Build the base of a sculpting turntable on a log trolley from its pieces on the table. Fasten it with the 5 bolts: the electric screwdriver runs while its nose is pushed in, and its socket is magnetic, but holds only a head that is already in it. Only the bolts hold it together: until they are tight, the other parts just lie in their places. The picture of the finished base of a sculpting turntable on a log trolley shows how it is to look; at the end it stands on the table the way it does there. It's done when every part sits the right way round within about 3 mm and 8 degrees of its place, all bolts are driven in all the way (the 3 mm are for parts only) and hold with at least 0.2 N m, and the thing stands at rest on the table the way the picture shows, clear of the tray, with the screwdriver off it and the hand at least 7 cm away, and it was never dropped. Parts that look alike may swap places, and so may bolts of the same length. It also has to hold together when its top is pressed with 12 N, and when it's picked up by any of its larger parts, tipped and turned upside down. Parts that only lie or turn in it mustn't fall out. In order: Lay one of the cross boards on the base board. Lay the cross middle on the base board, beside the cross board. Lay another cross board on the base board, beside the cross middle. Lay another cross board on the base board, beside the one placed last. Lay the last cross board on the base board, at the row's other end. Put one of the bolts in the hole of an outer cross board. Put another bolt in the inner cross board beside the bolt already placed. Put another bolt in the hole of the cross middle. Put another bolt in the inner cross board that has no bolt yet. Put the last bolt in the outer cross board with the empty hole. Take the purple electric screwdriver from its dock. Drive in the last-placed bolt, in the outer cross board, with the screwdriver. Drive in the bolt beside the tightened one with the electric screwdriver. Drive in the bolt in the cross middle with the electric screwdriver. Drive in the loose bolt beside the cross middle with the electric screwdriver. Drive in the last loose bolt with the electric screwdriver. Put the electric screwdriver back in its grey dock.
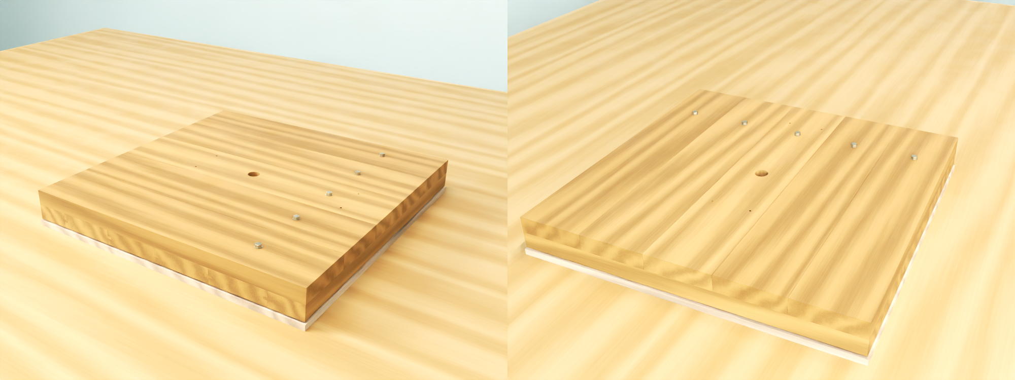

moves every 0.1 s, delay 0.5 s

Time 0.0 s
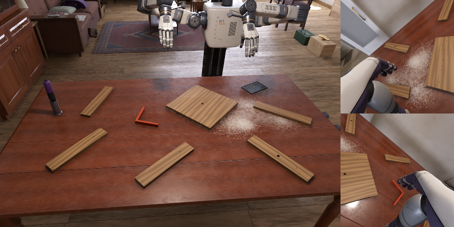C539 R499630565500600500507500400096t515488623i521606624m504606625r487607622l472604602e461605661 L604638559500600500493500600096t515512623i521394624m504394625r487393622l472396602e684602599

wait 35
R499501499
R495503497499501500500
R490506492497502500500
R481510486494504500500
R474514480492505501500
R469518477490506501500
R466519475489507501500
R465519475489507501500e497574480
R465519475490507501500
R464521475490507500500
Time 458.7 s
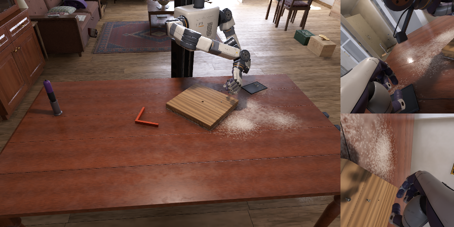C539 R580686529432570479537509408004t518533606i518561608m507544574r490540565l479539560e528621557 L622691590515591462451540577003t517466606i518439608m506457575r490460566l479461560e639707682

R497476493502489483500 L550498528504490503500
R497475492502490482500 L548498528504490503500
R497475492502490482500 L547498529504490503500
R497475491502490482500 L547499532503490503500
R497476491502489483500 L547499534503490503500
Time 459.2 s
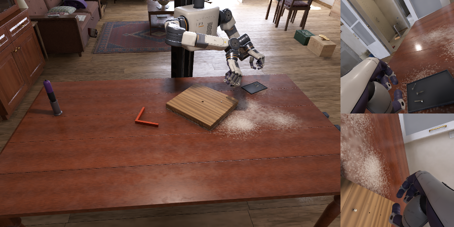C539 R581675525460587472554498416004t518533606i518561608m507544574r490540565l479539560e507616555 L648690602515594470436532570003t517466606i518439608m506457575r490460566l479461560e649703695

R497476491502489483500 L546499535504490503500e510485529
R497477491502490482500 L545498536504490504500
R497478491502490482500 L545498538504490504500
R497481492502491485500 L542499539504490503500
R498485494501493488500 L540499540504490503500
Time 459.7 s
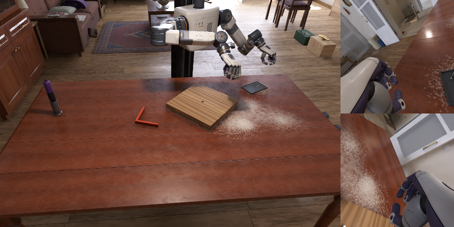C539 R581663521492595470565482426004t518533606i518561608m507544574r490540565l479539560e486617557 L672690616514597478424524560003t517466606i518439608m506457575r490460566l479461560e656697708

R499490497501496492500 L538499540504490503500
R500495498 L537499542503490503500
Re499496501 L536500545504490503500
L534499548504490504500
L531498549504490504500
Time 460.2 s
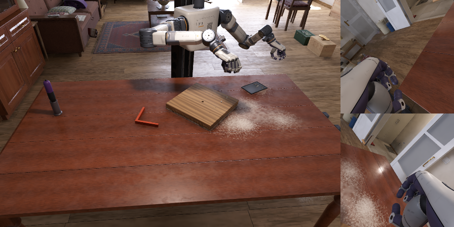C539 R580652518523594474569465437004t518533606i518561608m507544574r490540565l479539560e471621562 L694689635510598486413516547003t517466606i518439608m506457575r490460566l479461560e659691722

L528498550503490503500
L526498550504490503500
L523499549504491503500
L520499544504492503500
L514499533503494502500
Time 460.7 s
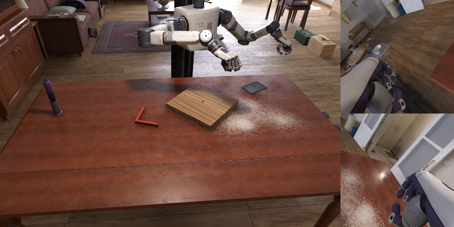C539 R581650517528593475569462438004t518533606i518561608m507544574r490540565l479539560e469621563 L711689657506600493406508533003t517466606i518439608m506457575r490460566l479461560e658686732

L509498521502496501500
L504499510
L501500503500499500500
hold
hold
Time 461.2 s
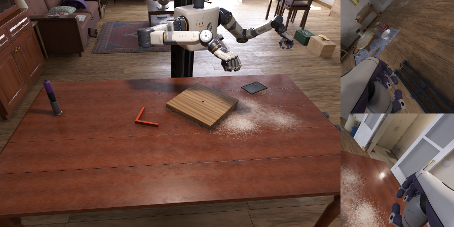C539 R581650517528593475569462438004t518533606i518561608m507544574r490540565l479539560e469621563 L723688680501600499402501519003t517466606i518439608m506457575r490460566l479461560e655685740

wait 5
B499497495
B495491484
B489482469
B485473454
B483465443
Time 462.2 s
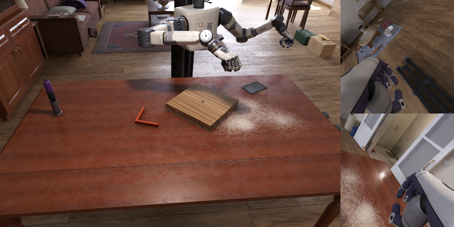C539 R581650517528593475569462438004t518533606i518561608m507544574r490540565l479539560e469621563 L724688684500600500401500516003t517466606i518439608m506457575r490460566l479461560e655684741

B482459435
B482455429
B483453426
B486453427
B490455432
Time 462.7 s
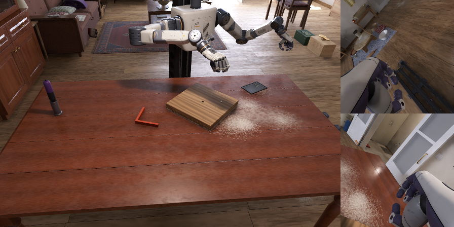C539 R559650514526593472564462433004t518533606i518561608m507544574r490540566l479539560e451621569 L716688668500600500403500524003t517466606i518439608m506457575r490460566l479461560e651684731

B494460439
B496467450
B498475462
B500485476
B500494490
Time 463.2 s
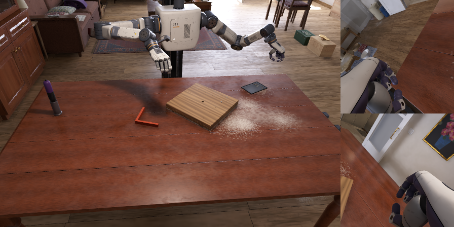C539 R489650512518592467544462419004t518533606i518561608m507544574r490540566l479539560e399621593 L680687621500600500413500548003t517466606i518439608m506457575r490460566l479461560e634684698

hold
hold
hold
hold
hold
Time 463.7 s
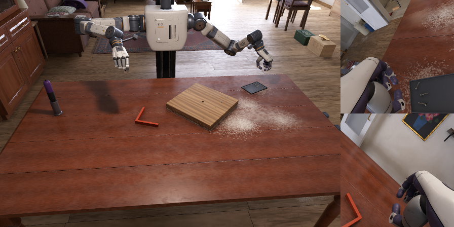C539 R443650517513592464529462412004t518533606i518561608m507544574r490540566l479539560e369621612 L651687591501600500422501563003t517466606i518439608m506457575r490460566l479461560e619684675

hold
hold
hold
hold
hold
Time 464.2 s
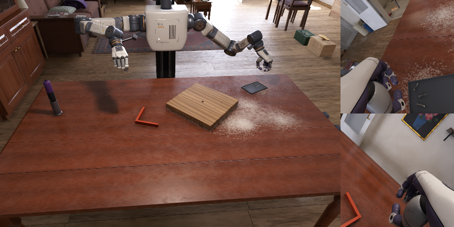C539 R444650517512593464529462412004t518533606i518561608m507544574r490540566l479539560e369621612 L651688591500600500422500563003t517466606i518439608m506457575r490460566l479461560e619684675

hold
hold
hold
hold
hold
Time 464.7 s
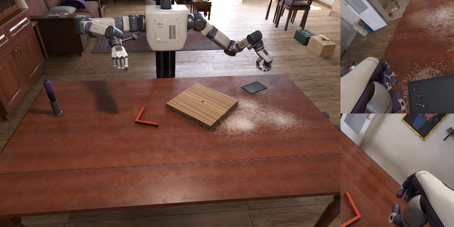C539 R444650517512593464529462412004t518533606i518561608m507544574r490540566l479539560e369621612 L651688591500600500422500563003t517466606i518439608m506457575r490460566l479461560e619684675

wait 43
L500501500500501500500
L501503500500503500500
L501507500500506500500t501501500i500499500
L502512500500511500500
L502516500500514500500t500501500
L502518499500517500500
L502518499500517500500
L503519499500518500500
L503519499500518500500
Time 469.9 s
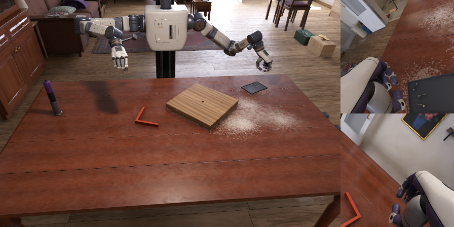C539 R444650517512593464529462412004t518533606i518561608m507544574r490540566l479539560e369621612 L651689591500600500425500566004t517467606i518439608m506457575r490460566l479461560e618685676

L503519499500518500500
L502520500500518500500
L501521500499516500500
L501520500499512500500
L500516500500507500500
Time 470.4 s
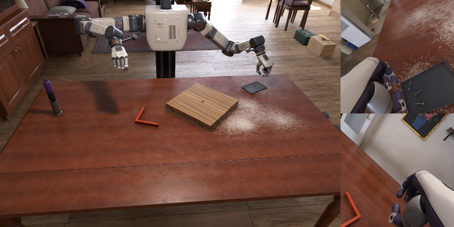C539 R444650517512593464529462412004t518533606i518561608m507544574r490540566l479539560e369621612 L652697591500600500445500583005t518467606i518438608m506457575r490460566l479461560e616687680

L500511500
L500506500500501500500
L500502500
hold
hold
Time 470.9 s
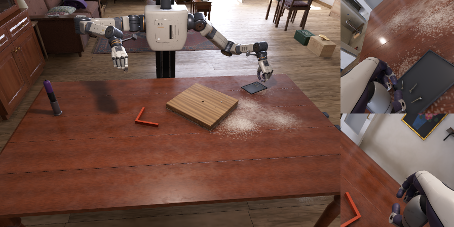C539 R444650517512593464529462412004t518533606i518561608m507544574r490540566l479539560e369621612 L653707590500600500470500595005t518467606i518438608m506457575r490460566l479461560e614688682

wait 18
L498502499
L495505498
L492510497
L491514498
L492515499
L496512499
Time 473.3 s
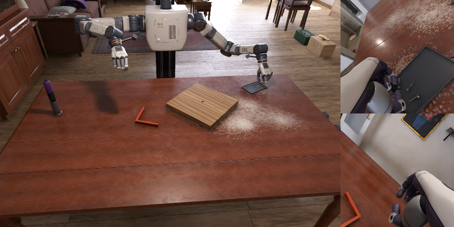C539 R444650517512593464529462412004t518533606i518561608m507544574r490540566l479539560e369621612 L653710590500600500473500596005t518467606i518438608m506457575r490460566l479461560e614689683

L498508499500501500500
L500505500
L499503501
hold
L500501500
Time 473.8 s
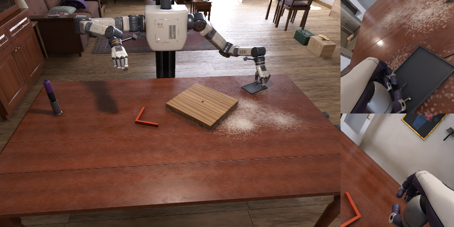C539 R444650517512593464529462412004t518533606i518561608m507544574r490540566l479539560e369621612 L650714590500600500473500596005t518467606i518438608m506457575r490460566l479461560e611691683

hold
hold
Li499499501
hold
hold
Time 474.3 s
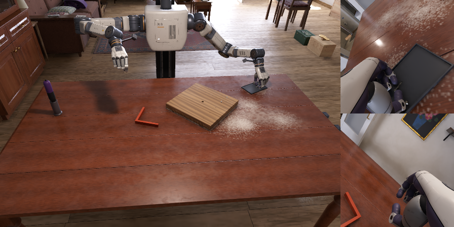C539 R444650517512593464529462412004t518533606i518561608m507544574r490540566l479539560e369621612 L649717589500600500474500596005t518467606i518438607m506457575r490460566l479461560e611692684

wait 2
L500502500
Lt500499500i500501500
L500503500t500496499i500503499m500500498r500499499l500500499
Lt501494498i501505498m500500497r500500497l501500497
Lt501494497i501505498m500500497
Lm500500497r500500497l501500497
L500502500t500498499i500502500m500500497r500500497l500500497
L500502500t500499500i500502500m500500497r500500497
Lt500499501m500500497r500500497l500500498
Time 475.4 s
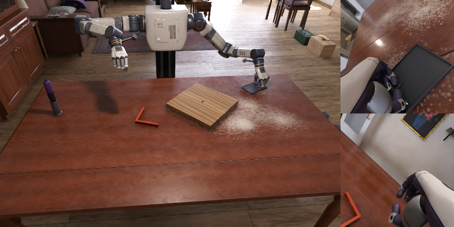C539 R444650517512593464529462412004t518533606i518561608m507544574r490540566l479539560e369621612 L649717589500600500474500596001t518465606i518441607m506457573r490460565l479461559e611692683

L500503499i500501501m500500497r500499497l500499498
L501503497t500500501i500500502m500500497
L502503495t500501501i500499502m500499498r499499499l500499499
L502503494m500499500r499499501l500499501
L502503494t499501501i499497502m500500502r500499502l500500502
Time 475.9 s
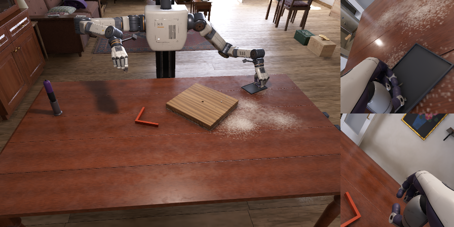C539 R444650517512593464529462412004t518533606i518561608m507544574r490540566l479539560e369621612 L649718589500600500474500596000t518460603i519445605m506457568r490460560l479461554e611692683

Lm500500504r500500503l500500503
Lt500501501m500500504r500501503
Lt500501501m500500503l500501502
Lt500502501i499497502m500500503r500500502l500501502
Lr500500502e502497502
